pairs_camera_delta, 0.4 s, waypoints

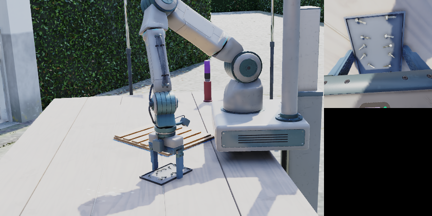R 16 201 1467, 4 97 25, 73 14 -67, 96. Base. Camera 574, -4 -97 -25

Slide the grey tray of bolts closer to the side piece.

position x=+0 y=-1 z=+0 rotation rx=+0.0 ry=+0.4 rz=+0.2 grip=+14 | base forward=+0 left=+0 turn_left=+0.0
